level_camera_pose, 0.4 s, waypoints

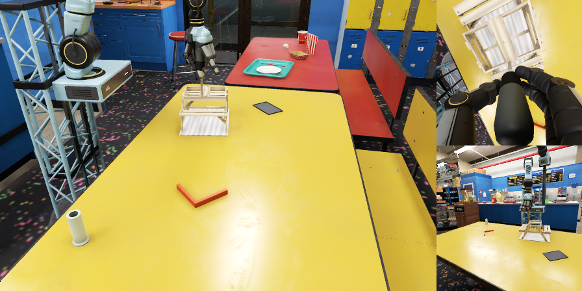R -88 428 1458, 1 100 0, 88 -1 -48, 24, tips 0 -22 175, 30 18 177, 0 25 177, -30 105 172. Base. Camera 729, 0 49 87, 100 1 0
R478607614501600500588499452024t500500500i500500500m500500500r500500500 B500500500

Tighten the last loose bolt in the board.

R478607615501600499575499433009t500522491i500482492m500479492r500502498
